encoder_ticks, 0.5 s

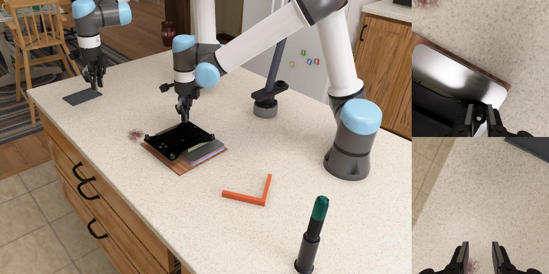R joints -10 4 112 117 90 50, 559 -371 171, 0 0 -100, -87 -50 0, 30. L joints 48 23 104 127 90 -12, 349 -99 78, 0 0 -100, -86 -50 0, 15. Camera 1036 817 761, -54 -62 -57, -76 65 1
1935,2098,3325,3377,3072,2619,30,2593,2310,3232,3494,3073,1912,15

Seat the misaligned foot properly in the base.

1934,2098,3326,3378,3071,2619,30,2592,2310,3233,3496,3073,1911,10
